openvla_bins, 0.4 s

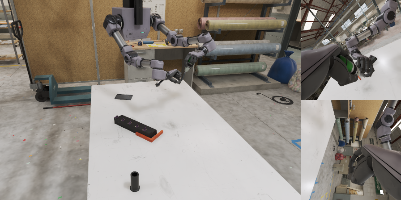R 225 -131 1513, 85 49 20, 19 -64 75, 0, tips 16 40 108, 21 51 110, 5 44 67, -12 41 59, -27 39 54. L 265 -242 1487, -39 90 20, 75 18 63, 29, tips 15 -20 124, 22 -64 125, 5 -64 124, -12 -43 56, -28 -40 51. Base. Camera 831, 2 -89 -45

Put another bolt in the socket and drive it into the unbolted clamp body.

128 129 128 128 128 128 1 128 128 128 128 128 128 128 128 128 128 128 128 128 128 128 128 128 128 128 128 128 36 128 128 128 128 128 128 128 128 128 128 128 128 128 128 128 128 128 128
